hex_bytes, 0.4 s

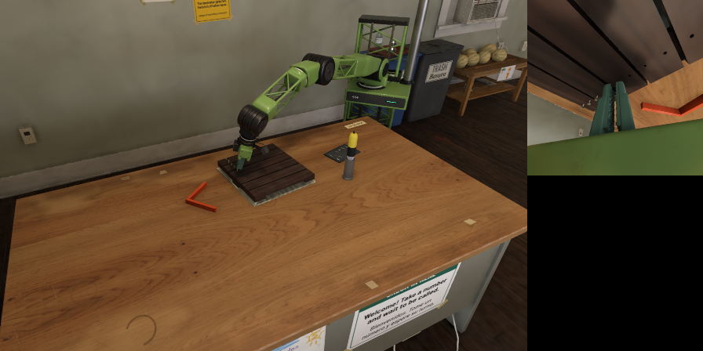R -109 822 1276, -27 96 11, 4 13 -99, 6. Base. Camera 876, 0 56 83, 100 1 0

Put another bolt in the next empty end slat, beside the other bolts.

80F80983C800800800FFF800800800
